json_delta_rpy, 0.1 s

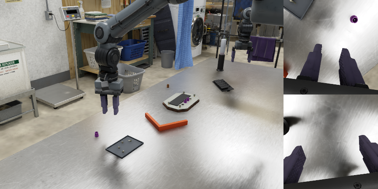R 382 -359 86, 0 0 -100, -70 -72 0, 94. L 252 703 89, 0 0 -100, 76 65 -1, 32. Base. Camera -501 1130 513, 73 -56 -39, -61 -80 0

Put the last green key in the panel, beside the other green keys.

{"left": {"position": {"x": -0.9, "y": 18.0, "z": -7.4}, "rotation": {"roll": -0.4, "pitch": 0.0, "yaw": 1.1}}}
